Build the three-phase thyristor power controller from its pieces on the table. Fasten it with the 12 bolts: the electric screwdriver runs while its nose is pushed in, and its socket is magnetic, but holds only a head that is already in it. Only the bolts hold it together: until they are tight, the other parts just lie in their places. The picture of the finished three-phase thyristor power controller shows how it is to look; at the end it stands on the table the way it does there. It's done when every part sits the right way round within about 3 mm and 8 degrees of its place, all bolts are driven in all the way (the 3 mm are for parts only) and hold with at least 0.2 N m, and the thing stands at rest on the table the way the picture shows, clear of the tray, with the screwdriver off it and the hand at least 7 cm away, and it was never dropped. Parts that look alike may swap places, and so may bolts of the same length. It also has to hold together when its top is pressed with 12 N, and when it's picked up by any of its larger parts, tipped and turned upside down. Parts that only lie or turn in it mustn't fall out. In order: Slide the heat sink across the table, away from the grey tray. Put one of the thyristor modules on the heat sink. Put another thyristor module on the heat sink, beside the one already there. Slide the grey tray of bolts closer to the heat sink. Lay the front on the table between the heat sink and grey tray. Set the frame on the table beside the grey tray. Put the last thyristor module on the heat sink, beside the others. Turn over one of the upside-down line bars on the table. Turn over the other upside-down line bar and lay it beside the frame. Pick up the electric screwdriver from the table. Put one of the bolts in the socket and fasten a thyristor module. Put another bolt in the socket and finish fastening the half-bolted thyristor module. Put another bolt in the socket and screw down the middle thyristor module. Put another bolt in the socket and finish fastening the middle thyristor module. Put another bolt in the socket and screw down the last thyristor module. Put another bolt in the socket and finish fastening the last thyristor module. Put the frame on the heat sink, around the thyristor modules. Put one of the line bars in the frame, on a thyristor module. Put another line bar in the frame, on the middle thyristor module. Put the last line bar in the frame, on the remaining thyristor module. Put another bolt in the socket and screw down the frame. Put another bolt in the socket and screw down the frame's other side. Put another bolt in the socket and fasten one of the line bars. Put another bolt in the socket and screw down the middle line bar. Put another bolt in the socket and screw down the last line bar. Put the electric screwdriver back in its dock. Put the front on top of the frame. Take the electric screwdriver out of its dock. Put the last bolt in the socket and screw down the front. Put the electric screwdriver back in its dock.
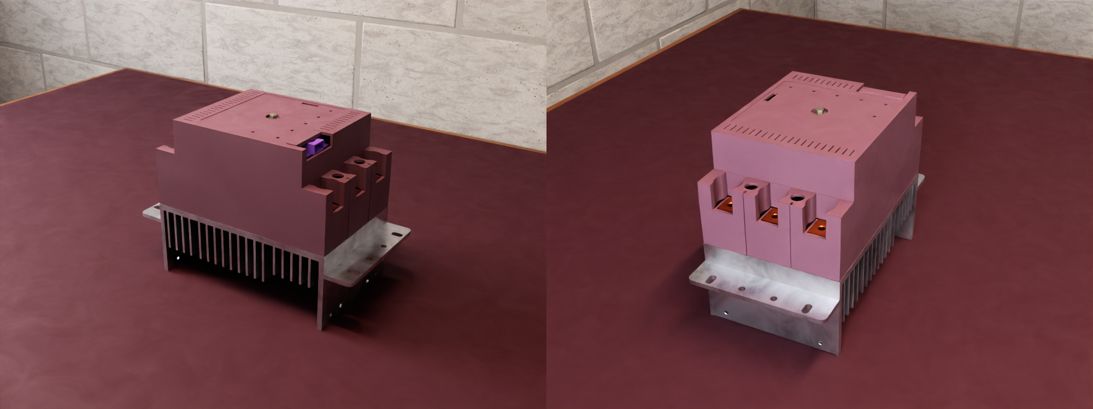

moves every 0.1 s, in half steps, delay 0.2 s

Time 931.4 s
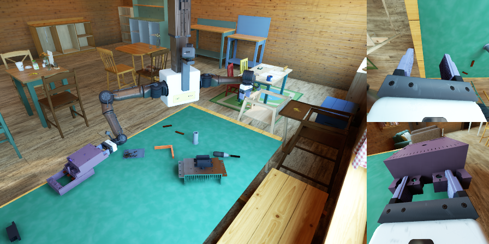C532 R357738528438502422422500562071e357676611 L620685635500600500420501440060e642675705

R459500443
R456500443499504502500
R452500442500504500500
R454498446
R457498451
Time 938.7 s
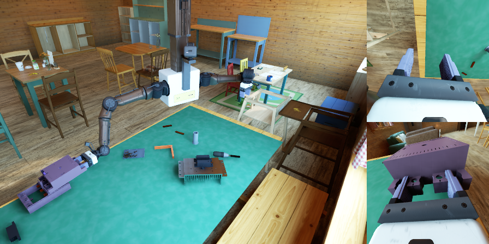C532 R334738498434502425425501566071e368679591 L622685645500600500425500434060e640674716

R442500548500510500500 B499500522
R445500548498508499500 B500500522
R447500545500508500500 B500500521
R454498540500508500500 B500500519
R462500533500506500500 B499500516
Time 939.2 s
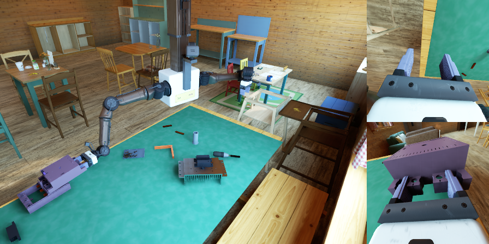C532 R334738498434502425425501566071e372676588 L625685657500600500431500428060e636674729

R467498527498504499500 B499500513
R475498521498504499500e491498514 B500500510
R483500514 B500500507
R492500506 B500500504
R496498502
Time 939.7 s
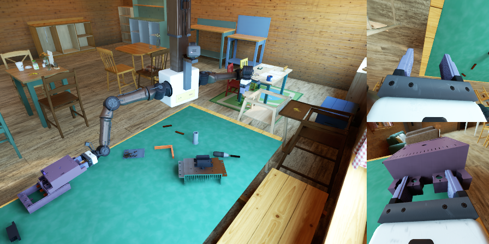C532 R334738498434502425425501566071e374674585 L626685664500600500435500424060e633674737

hold
R500500500500500500500
hold
hold
hold
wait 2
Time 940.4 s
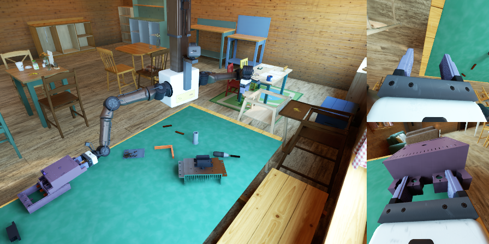C532 R334738498434502425425501566071e375674585 L626685665500600500435500424060e633674738

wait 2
R500500500500500500500
hold
R500498500
Re494504511 L500498500
Re490510515 Le500500500
Re489514517
Re487512518
Re488516521 Le498498499
Re486520523
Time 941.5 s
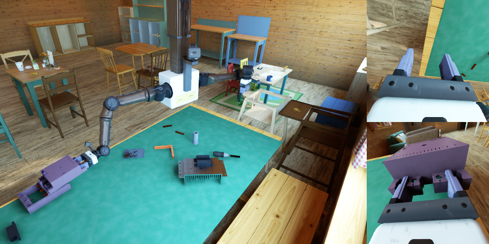C532 R334738498434503425425501566071e373676587 L626685665500600500435500424060e633675737

Re487522525 Le494498501
Re487524525
Re488526527 Le492500501
Re490526525
Re491528524 Le489496501
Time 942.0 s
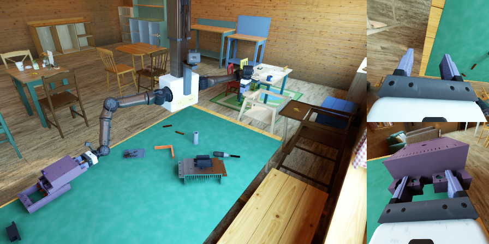C532 R334738498434502425425501566071e370681593 L626685665500600500435500424060e633676737

Re491528524
Re492528522 Le486498501
Re495526519
Re496524517 Le485498503
Re496522515
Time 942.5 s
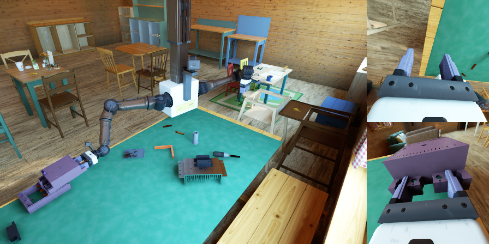C532 R334738498434503425425501566071e367688599 L626685665500600500435500424060e631676737

Re497520513 L500500500e487498503
hold
Re499516507
R498500499 Le493500499
hold
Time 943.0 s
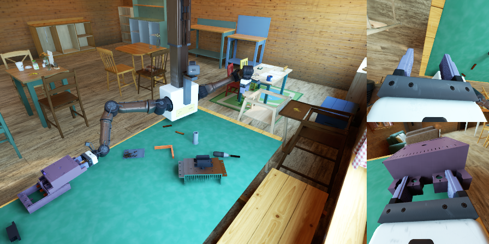C532 R334738498434503425425501566071e366693603 L626685665500600500435500424060e628676737

hold
hold
hold
R500500500
hold
hold
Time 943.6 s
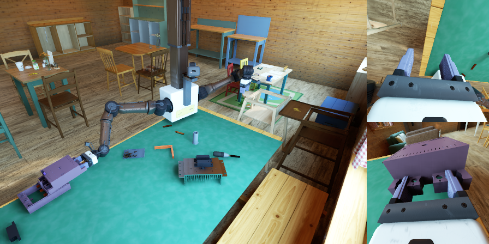C532 R334738498434502425425501566071e366695603 L626685665500600500435500424060e627676737

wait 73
R496500492
R488500483500502500500
R482498472500504500500
R475498464
R469498459500504500500
R466498456 L495502496
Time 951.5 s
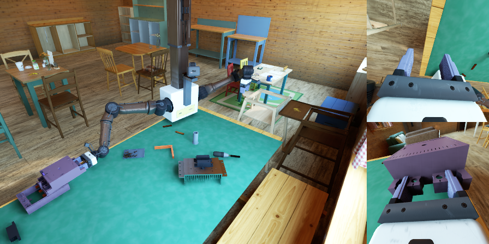C532 R333738496433502425425501567071e367696601 L627685665500600501435501424060e627676737

R466498459501502498500
R464498459
R462498461
R464496459
R464496459
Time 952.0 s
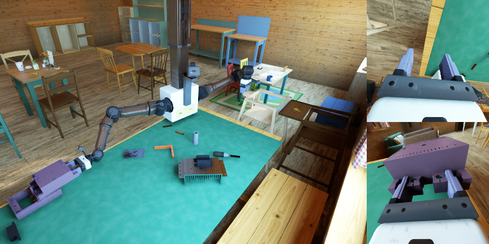C532 R327738488432502427427501568072e370701593 L626685665500600501435501424060e627676737

R470496467
R475496474
R472498474
R478498479
hold
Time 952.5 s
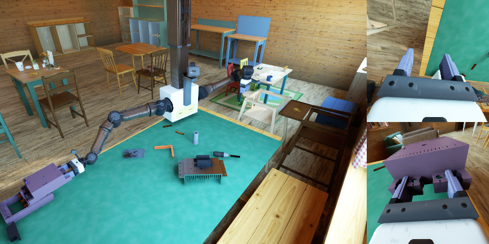C532 R319738479432502427427501568071e375706585 L627685665500600501435501424060e627676737

hold
hold
hold
hold
hold
